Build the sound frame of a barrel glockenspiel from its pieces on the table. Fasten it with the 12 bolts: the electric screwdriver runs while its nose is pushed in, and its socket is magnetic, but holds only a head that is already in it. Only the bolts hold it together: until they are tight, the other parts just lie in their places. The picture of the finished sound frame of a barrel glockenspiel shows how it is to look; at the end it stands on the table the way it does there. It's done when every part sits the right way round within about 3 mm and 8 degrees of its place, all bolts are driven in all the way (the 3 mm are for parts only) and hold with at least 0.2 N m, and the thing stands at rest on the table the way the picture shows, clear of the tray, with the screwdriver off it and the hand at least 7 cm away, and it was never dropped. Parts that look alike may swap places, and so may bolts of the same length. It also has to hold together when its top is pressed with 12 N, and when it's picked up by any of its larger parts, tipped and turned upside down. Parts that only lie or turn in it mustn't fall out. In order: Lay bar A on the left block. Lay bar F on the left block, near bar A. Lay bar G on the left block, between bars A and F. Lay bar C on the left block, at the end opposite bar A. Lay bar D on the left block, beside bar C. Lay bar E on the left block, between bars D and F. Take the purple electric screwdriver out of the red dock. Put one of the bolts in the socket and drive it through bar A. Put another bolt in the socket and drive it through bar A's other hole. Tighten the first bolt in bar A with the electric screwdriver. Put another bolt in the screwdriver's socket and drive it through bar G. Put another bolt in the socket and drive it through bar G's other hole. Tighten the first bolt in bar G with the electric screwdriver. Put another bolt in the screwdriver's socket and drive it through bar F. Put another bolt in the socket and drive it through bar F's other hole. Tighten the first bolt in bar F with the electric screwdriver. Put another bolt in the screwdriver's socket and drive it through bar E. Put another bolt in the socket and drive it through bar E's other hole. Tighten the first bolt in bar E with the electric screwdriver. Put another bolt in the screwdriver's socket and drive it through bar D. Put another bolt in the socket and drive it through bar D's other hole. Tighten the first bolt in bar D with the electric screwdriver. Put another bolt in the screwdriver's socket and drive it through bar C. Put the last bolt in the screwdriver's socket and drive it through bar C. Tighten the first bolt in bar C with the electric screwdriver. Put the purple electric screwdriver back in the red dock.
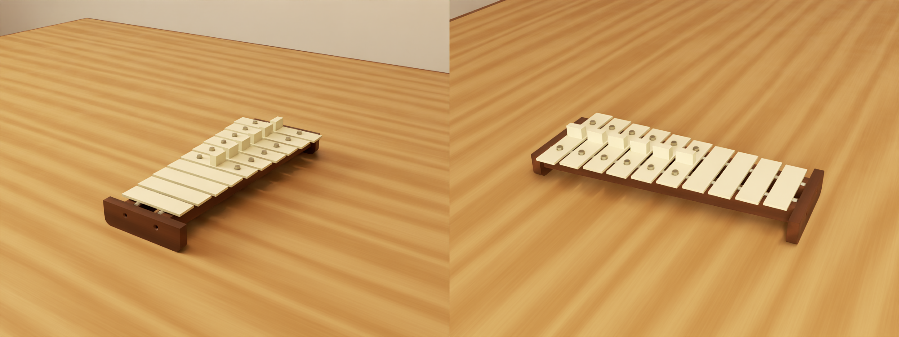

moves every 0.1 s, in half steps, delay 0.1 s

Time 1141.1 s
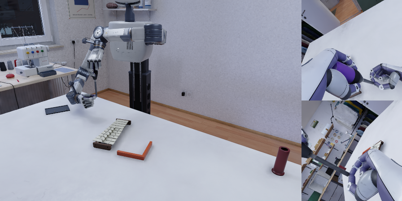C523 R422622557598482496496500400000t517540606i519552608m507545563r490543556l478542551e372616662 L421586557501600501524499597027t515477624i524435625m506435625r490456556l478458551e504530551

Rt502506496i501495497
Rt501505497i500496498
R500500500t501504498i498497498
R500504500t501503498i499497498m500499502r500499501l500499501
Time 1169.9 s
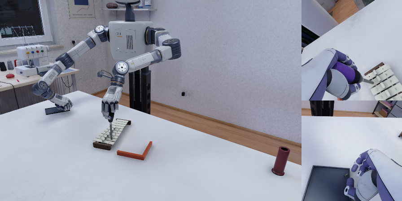C523 R361655582497595532599500511007t517532607i518563608m506543575r490540566l479539559e351586636 L452617485501600500536500593027t514477624i524435625m507435625r490456556l478458551e530550551

L500496500500488500500
L497494501500498500500t503465487
L499494502500512500500
L502492501500504500500
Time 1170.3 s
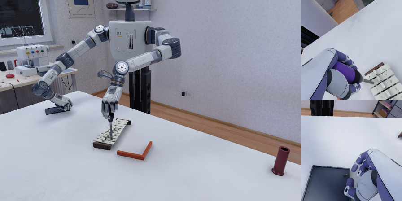C523 R361655582497595532599500511007t517532607i518563608m506543575r490540566l479539559e351585636 L452617485501600500536500593027t514477624i524435625m507435625r490456556l478458551e530549551

L502492501500490500500
L498492499500494500500
L497492501500506500500
hold
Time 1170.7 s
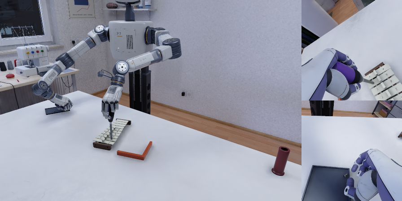C523 R361655582497595532599500511007t517532607i518563608m506543575r490540566l479539559e351585636 L452616485501600500535500594027t515477624i524435625m507435625r490456556l478458551e530549550

L502498501
hold
hold
hold
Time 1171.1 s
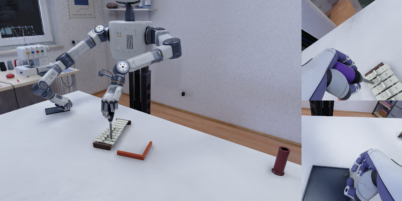C523 R361655582497595532599500511007t517532607i518563608m506543575r490540566l479539559e351585636 L452616485501600500537500593027t515477624i524435625m507435625r490456556l478458551e530549550

hold
L500496500
L497490501
L495484502
L486478507
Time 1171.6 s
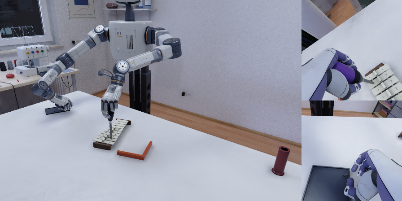C523 R361655582497595532599500511007t517532607i518563608m506543575r490540566l479539559e351585636 L452614485501600500537500593027t515477624i524435625m507435625r490456556l478458551e530548550

L476478509
L465480511
L460486511e469490495
L460492511
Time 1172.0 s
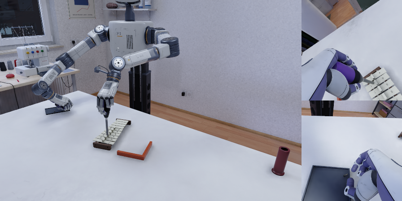C523 R361655582497595532599500511007t517532607i518563608m506543575r490540566l479539559e351585636 L445611487501600500537500593027t515477624i524435625m507435625r490456556l478458551e525547550

L466496509
L473498508
L482500505
L488502503
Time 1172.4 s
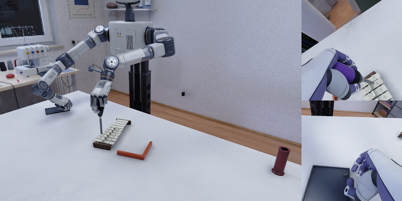C523 R361655582497595532599500511007t517532607i518563608m506543575r490540566l479539559e351586636 L439611488501600500537500593027t515477624i524435625m507435625r490456556l478458551e520547549

L493502501
L497502503
hold
L502500501
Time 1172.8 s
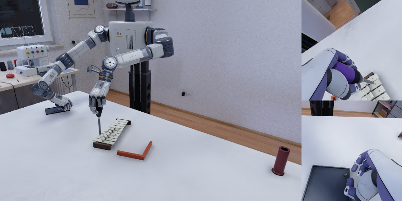C523 R361655582497595532599500511007t517532607i518563608m506543575r490540566l479539559e351586636 L438612489501600500537500593027t515477624i524435625m507435625r490456556l478458551e519547549

hold
hold
hold
L499496502
hold
hold
Lt503465486
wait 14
Lt504465486
hold
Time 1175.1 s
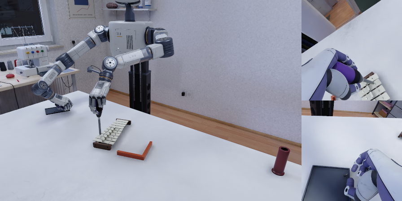C523 R361655582497595532599500511007t517532607i518563608m506543575r490540566l479539559e351586636 L438612489501600500537500593027t515477624i524435625m507435625r490456556l478458551e520547549

hold
hold
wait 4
L501502503
L501506503
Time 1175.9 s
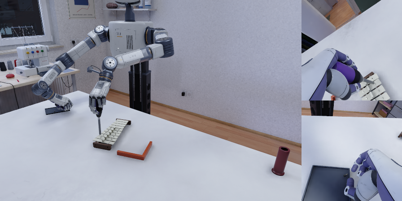C523 R361655582497595532599500511007t517532607i518563608m506543575r490540566l479539559e351586636 L438612489501600500537500593027t515477624i524435625m507435625r490456556l478458551e520548549

L501508503
L499506502
L499508502
L499508502
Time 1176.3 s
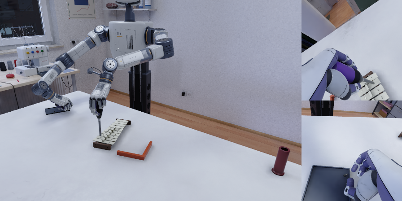C523 R361655582497595532599500511007t517532607i518563608m506543575r490540566l479539559e351586636 L438614489501600500537500593027t515477624i524435625m507435625r490456556l478458551e519549549

L499506502
L502504501
hold
hold
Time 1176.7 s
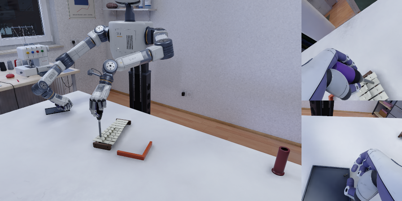C523 R361655582497595532599500511007t517532607i518563608m506543575r490540566l479539559e351586636 L438616489501600500537500593027t515477624i524435625m507435625r490456556l478458551e519550549

Lt503465486
hold
hold
L500498500
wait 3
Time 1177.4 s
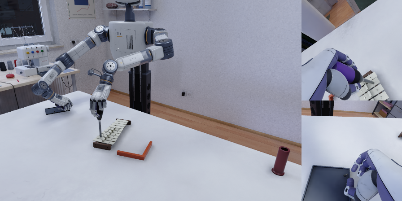C523 R361655582497595532599500511007t517532607i518563608m506543575r490540566l479539559e351586636 L438616489501600500537500593027t515477624i524435625m507435625r490456556l478458551e519550549

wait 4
L499498502502502501500
L499498502502508501500
L500498500499514502500
L499500502499522502500
L499500502500530500500e513496501
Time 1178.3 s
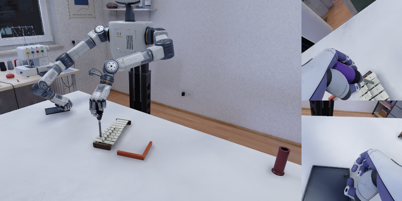C523 R361655582497595532599500511007t517532607i518563608m506543575r490540566l479539559e351586636 L438616489501600500544500590027t515477624i524435625m507435625r490456556l478458551e521550550

L500498500500534500500
L500500500500536500500
L499500502499538502500
L501498503499538502500
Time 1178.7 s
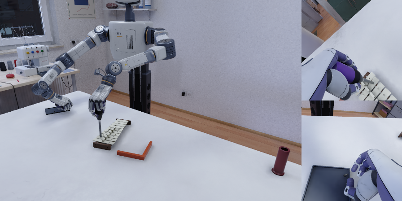C523 R361655582497595532599500511007t517532607i518563608m506543575r490540566l479539559e351586636 L438616489501600499566500575027t515477624i524435625m507435625r490456556l478458551e523551550

L502498501500538500500
L500498500500538500500
L499498502500538500500
L499498502500538500500
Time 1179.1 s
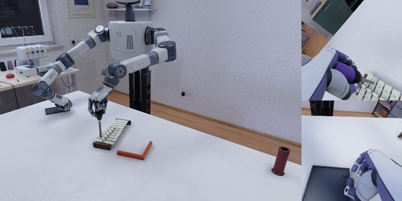C523 R361655582497595532599500511007t517532607i518563608m506543575r490540566l479539559e351586636 L438616489501600499584500554027t515477624i524435625m507435625r490456556l478458551e523554550

L499498502500536500500
L499498502500536500500
L498498504500536500500
L498498504500534500500
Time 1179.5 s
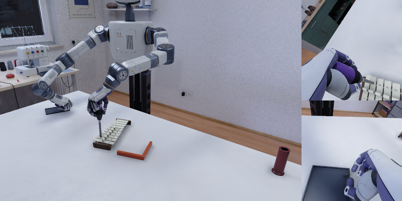C523 R361655582497595532599500511007t517532607i518563608m506543575r490540566l479539559e351586636 L438616489500600499595500530027t515477624i524435625m507435625r490456556l478458551e519558551

L499498502500530500500t502465486
L501498503500526500500
L501498503500520500500
L499496502500512500500
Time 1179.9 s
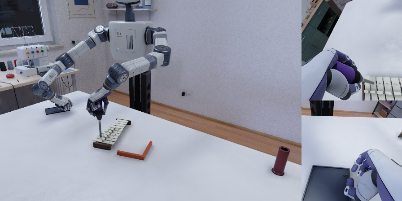C523 R361655582497595532599500511007t517532607i518563608m506543575r490540566l479539559e351586636 L438616490500600498600500509027t515477624i524435625m507435625r490456556l478458551e515559551

L499496502
L500496500502502501500
hold
hold
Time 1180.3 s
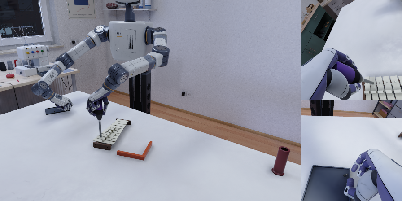C523 R361655582497595532599500511007t517532607i518563608m506543575r490540566l479539559e351586636 L438616490499600499600501505027t515477624i524435625m507435625r490456556l478458551e513559551

hold
hold
hold
hold
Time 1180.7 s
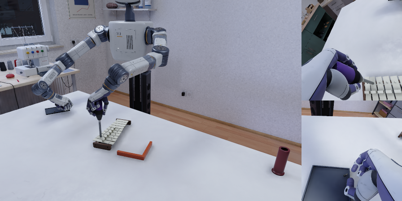C523 R361655582497595532599500511007t517532607i518563608m506543575r490540566l479539559e351586636 L438616490500600498600501505027t515477624i524435625m507435625r490456556l478458551e513559551

hold
hold
hold
hold
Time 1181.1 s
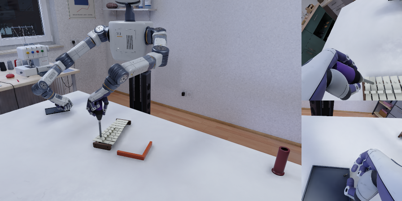C523 R361655582497595532599500511007t517532607i518563608m506543575r490540566l479539559e351586636 L438616489500600499600501505027t515477624i524435625m507435625r490456556l478458551e513559551

L501498503
hold
L500498500
hold
